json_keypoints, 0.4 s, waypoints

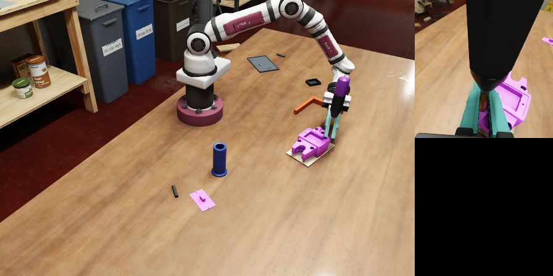R 468 16 835, 18 -82 -55, -97 -23 2, 10. Camera 630 -968 1528, -42 68 -61, 85 53 0
{"arm": {"points": [446.1, 114.4, 900.4, 482.4, 19.8, 834.3, 453.2, 13.1, 834.7]}}

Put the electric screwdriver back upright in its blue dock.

{"arm": {"points": [444.4, 119.4, 894.2, 477.7, 22.1, 831.5, 457.8, 17.3, 831.7]}}
